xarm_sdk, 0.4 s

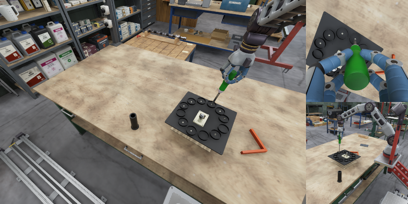R 872 157 286, -2 4 -100, 46 -89 -5, 11, tips 21 -14 144, 18 13 145, -18 4 141, -18 -5 142. Base. Head 30 48. Camera 248 229 684, 58 33 -74, 50 -87 0
arm.set_servo_cartesian([871.7, 157.5, 286.0, -177.4, -0.1, 27.2])
arm.set_gripper_position(75)
arm.move_thumb(20.6, -14.1, 143.7)
arm.move_index(18.4, 13.0, 144.6)
arm.move_middle(-18.4, 4.4, 141.2)
arm.move_ring(-18.4, -5.2, 142.2)
base.move(0.0, 0.0, 0.0)
head.move(29.7, 48.0)

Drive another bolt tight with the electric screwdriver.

arm.set_servo_cartesian([873.0, 156.1, 284.8, -177.3, -0.9, 27.1])
arm.set_gripper_position(0)
arm.move_thumb(17.9, 11.9, 128.8)
arm.move_index(18.4, -26.0, 118.3)
arm.move_middle(-18.4, -25.0, 119.6)
arm.move_ring(-18.4, 25.1, 119.4)
